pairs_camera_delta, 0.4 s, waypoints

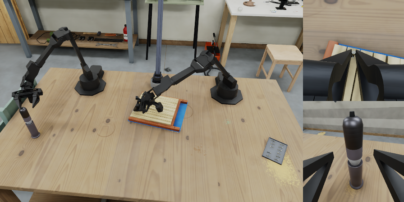R -664 34 1227, 24 81 -53, -97 17 -19, 60. L -96 52 1378, -62 52 59, 13 -67 73, 6. Camera 1005, 0 -75 -66

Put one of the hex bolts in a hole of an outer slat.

R: rotation rx=+0.0 ry=-0.1 rz=-0.1 | L: position x=-1 y=+3 z=+2 rotation rx=+0.0 ry=-0.1 rz=+0.0 grip=-4
